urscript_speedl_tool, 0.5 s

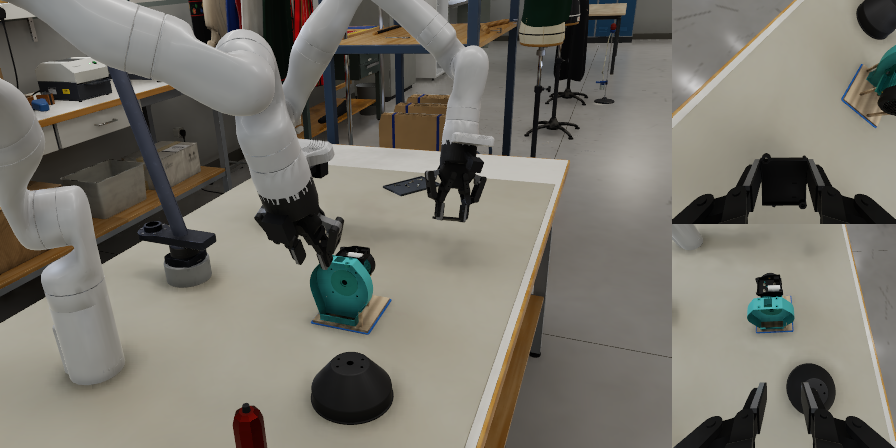R -60 376 775, 16 92 37, 90 2 -44, 37. L 222 480 1158, -16 93 -33, -95 -23 -19, 46. Camera 605, -2 39 92, 100 6 0

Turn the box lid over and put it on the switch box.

speedl(in_tool([0.128, 0.049, 0.013, 0.05, 1.04, 0.10]), a=5) # right
rq_move(87) # right
speedl(in_tool([0.150, 0.146, -0.058, -0.48, 0.78, 0.38]), a=5) # left
rq_move(146) # left
